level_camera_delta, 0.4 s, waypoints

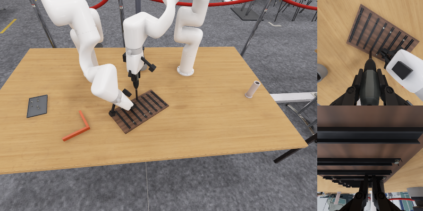R -114 718 600, 43 83 36, -65 0 76, 8. L -88 560 665, 0 100 1, -37 1 -93, 30. Camera 1514, 4 77 64, 100 -6 0

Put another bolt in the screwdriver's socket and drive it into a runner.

R499506503501500500501 L501506502501501499470
